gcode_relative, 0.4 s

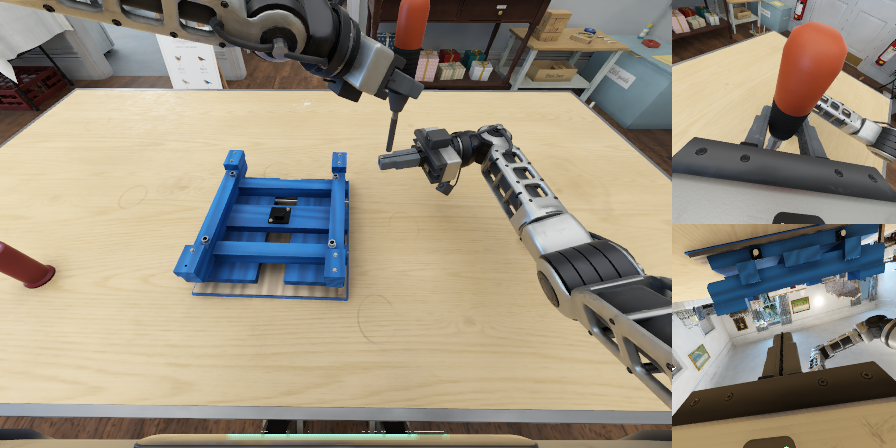R 515 -94 133, -17 98 -6, -99 -17 0, 2. L 515 -100 277, 42 -77 -49, -87 -49 1, 36. Base. Head 0 52. Camera 115 0 452, 61 0 -79, 0 -100 0

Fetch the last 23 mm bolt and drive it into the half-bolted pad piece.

T1 G91 G1 X0.0 Y0.0 Z0.0 A0.0 B0.0 C0.0 S0.0
T2 G91 G1 X0.3 Y1.0 Z-1.6 A0.0 B0.0 C0.0 S26.2
